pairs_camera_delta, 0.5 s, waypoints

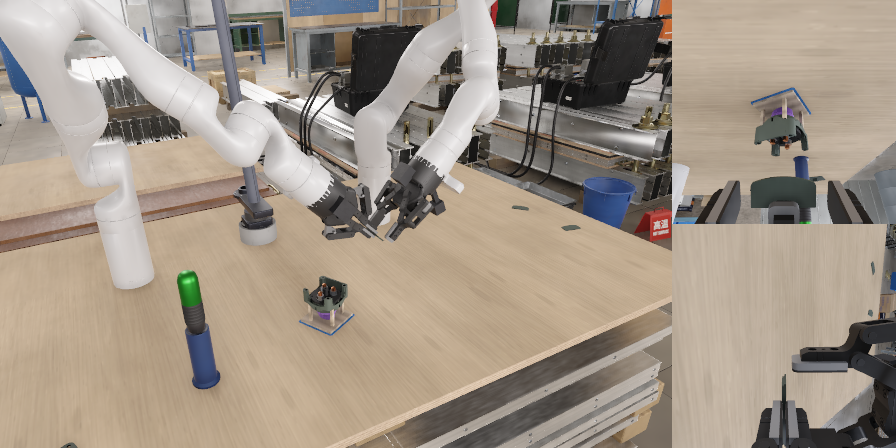R 59 7 966, 65 49 58, 61 -79 -2, 2. L 98 4 985, -60 80 2, 45 36 -82, 60. Camera 605, -3 -90 -43

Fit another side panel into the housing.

R: position x=-52 y=+12 z=-29 rotation rx=-13.4 ry=-13.2 rz=+7.9 grip=-1 | L: position x=+42 y=-23 z=+13 rotation rx=+0.0 ry=+0.4 rz=+0.2 grip=-6
